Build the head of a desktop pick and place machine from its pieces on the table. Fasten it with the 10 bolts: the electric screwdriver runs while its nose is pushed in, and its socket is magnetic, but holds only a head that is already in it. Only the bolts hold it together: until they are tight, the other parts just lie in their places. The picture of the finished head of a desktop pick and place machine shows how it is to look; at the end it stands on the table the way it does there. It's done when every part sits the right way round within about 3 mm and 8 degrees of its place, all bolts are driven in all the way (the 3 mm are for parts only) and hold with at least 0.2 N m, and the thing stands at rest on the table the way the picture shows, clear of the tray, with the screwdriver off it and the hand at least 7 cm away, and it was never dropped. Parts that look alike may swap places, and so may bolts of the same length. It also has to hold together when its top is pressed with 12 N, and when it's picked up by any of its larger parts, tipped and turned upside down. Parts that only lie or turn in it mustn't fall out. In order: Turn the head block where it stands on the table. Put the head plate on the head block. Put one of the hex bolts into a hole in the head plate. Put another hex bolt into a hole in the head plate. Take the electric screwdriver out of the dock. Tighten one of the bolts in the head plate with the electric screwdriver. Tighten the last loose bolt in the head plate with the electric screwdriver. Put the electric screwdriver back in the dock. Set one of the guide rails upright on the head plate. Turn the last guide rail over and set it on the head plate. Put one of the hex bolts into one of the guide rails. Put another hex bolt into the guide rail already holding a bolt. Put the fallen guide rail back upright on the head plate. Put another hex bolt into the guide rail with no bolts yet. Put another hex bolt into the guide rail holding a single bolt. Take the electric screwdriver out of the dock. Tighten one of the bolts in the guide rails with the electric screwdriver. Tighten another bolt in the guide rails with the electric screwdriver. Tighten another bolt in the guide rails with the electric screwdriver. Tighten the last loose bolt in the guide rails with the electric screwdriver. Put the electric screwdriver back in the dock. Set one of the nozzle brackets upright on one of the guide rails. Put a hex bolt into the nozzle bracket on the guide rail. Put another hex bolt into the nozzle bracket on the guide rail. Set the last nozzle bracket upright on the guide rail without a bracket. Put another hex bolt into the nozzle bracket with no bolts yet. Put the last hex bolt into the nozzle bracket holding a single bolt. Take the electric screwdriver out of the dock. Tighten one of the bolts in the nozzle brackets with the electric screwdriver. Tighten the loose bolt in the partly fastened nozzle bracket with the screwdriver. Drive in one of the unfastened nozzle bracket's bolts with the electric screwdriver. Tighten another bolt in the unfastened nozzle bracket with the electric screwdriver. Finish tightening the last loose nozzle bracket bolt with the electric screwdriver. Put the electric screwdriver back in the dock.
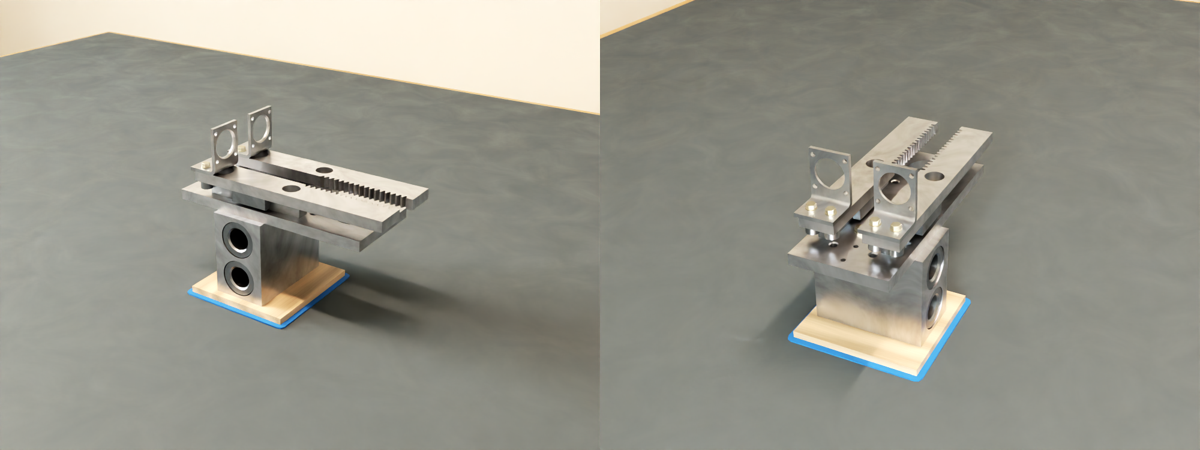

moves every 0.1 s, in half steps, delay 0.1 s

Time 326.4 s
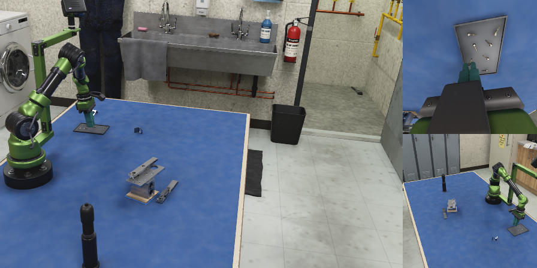C525 R380703685515599499508500600006e384602623

R502520502
R502512502
R500506500
hold
hold
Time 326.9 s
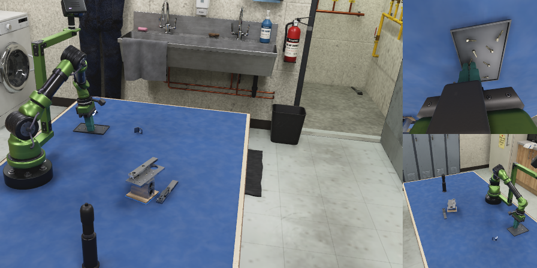C525 R380707685515599499508500600006e385603625

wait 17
R500500500500500500514
R500500500500500500505
hold
hold
hold
hold
